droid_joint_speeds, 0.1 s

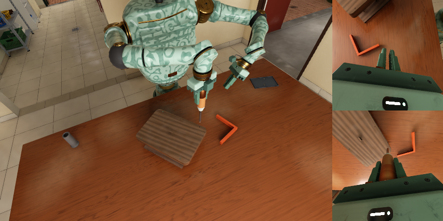R joints 109 10 -95 74 137 -110 84, 530 -21 293, 0 0 -100, -27 96 0, 34. L joints 60 67 -65 117 122 -73 129, 407 205 170, -1 -60 -80, -94 28 -20, 10. Torso joints 318. Base. Camera 989 -295 840, -64 17 -75, 37 92 -11

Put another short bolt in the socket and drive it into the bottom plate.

[-0.02, 0.00, 0.00, 0.00, -0.02, 0.02, -0.01, 0.78, -0.07, 0.32, 0.03, -0.06, -0.11, -0.36, -0.90, 0.91, 0.000, 0.000, 0.000, 0.00]
